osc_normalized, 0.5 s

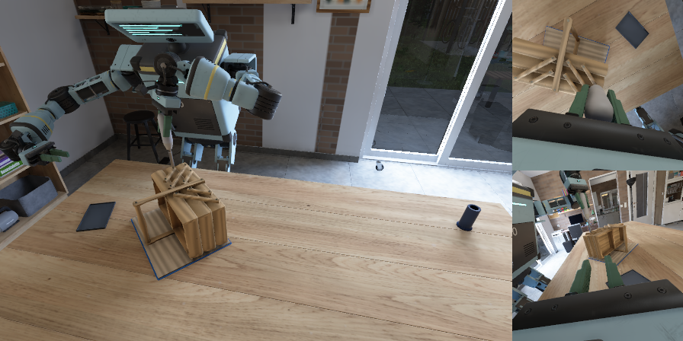R 498 -326 959, 1 100 -3, 100 -1 0, 26. L 463 93 1086, 18 -16 -97, -65 -76 0, 33. Base. Camera 1211 565 1468, -82 -18 -54, -21 98 0

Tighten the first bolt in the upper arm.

[0.000, 0.000, 0.000, 0.000, 0.000, 0.000, 0.52, 0.001, -0.005, -0.044, 0.000, 0.000, 0.000, 1.00, 0.000, 0.000, 0.000]
